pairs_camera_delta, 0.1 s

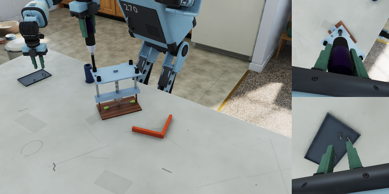R -559 -162 1439, 1 81 58, 100 -4 4, 26. L -216 -246 1036, 1 81 59, 50 -52 70, 37. Base. Camera 762, -1 -81 -58

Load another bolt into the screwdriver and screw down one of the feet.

R: position x=+0 y=+0 z=+0 | L: position x=+0 y=+2 z=+1 rotation rx=+0.0 ry=+0.0 rz=+0.0 grip=-36 | base forward=+0 left=+0 turn_left=+0.0
